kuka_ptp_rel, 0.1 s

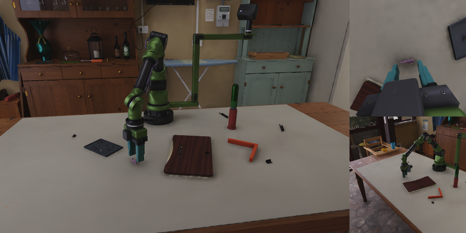R joints 0 38 -21 98 3 52 18, 435 -125 30, 2 -3 -100, -86 -51 0, 51. Camera 1257 -93 507, -92 14 -36, 15 99 0

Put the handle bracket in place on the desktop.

PTP_REL {A1 -0.17, A2 0.39, A3 0.01, A4 0.01, A5 0.06, A6 -0.48, A7 0.22}
GRIP(45.7)
